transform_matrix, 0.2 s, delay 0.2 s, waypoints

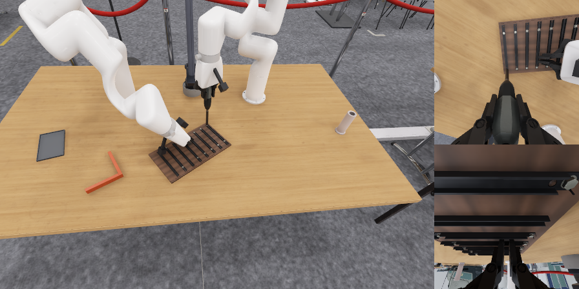R 373 -34 796, -32 46 -83, -83 -56 0, 8. L 272 58 960, -1 0 -100, 49 -87 -1, 30. Camera 1005 -18 1514, -63 11 -77, 11 99 6
right matrix: 0.467 -0.825 -0.318 0.373 -0.684 -0.564 0.463 -0.034 -0.561 0.001 -0.828 0.796; gripper: 0.008
left matrix: 0.873 0.488 -0.015 0.272 0.488 -0.873 0.004 0.058 -0.011 -0.011 -1.000 0.960; gripper: 0.030

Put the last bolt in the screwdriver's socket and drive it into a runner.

right matrix: 0.466 -0.826 -0.318 0.372 -0.683 -0.564 0.463 -0.033 -0.562 0.001 -0.827 0.793; gripper: 0.009
left matrix: 0.875 0.484 -0.016 0.271 0.484 -0.875 0.003 0.061 -0.013 -0.011 -1.000 0.953; gripper: 0.000
